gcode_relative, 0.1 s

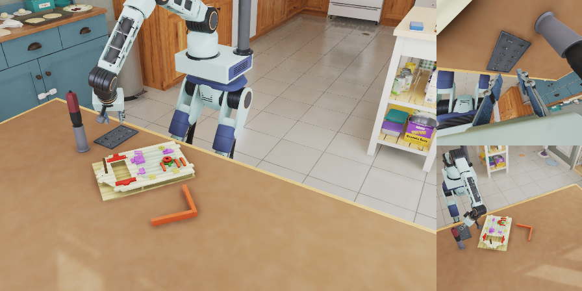R 512 -70 96, -42 -43 -80, 66 -75 6, 40. Base. Camera 1338 923 773, -71 -46 -54, -54 84 0

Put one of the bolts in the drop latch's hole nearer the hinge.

G91 G1 X-2.5 Y2.6 Z-1.9 A-0.7 B2.1 C3.2 S40.3
